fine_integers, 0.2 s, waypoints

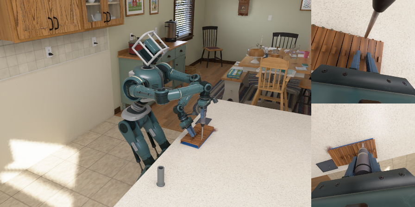R 526 -108 223, -1 1 -100, -6 -100 0, 33. L 462 -106 60, 59 -2 -81, -4 -100 0, 18. Base. Camera 1035 -1652 985, -45 80 -39, 87 49 0
52604,-10760,22321,-31353,933,86,3251,46218,-10598,5960,29777,-536,9651,1794,0,0,0

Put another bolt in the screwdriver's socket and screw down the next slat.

53009,-10850,22271,-31351,931,73,13,46230,-10631,5613,29777,-541,9658,1794,-7,-5,-3
